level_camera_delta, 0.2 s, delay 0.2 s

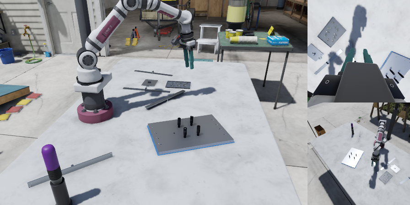R 176 417 1206, 13 99 5, 50 -2 -87, 28. Camera 1355, -1 46 89, 100 3 0

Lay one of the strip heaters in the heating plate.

R483531597504482497500
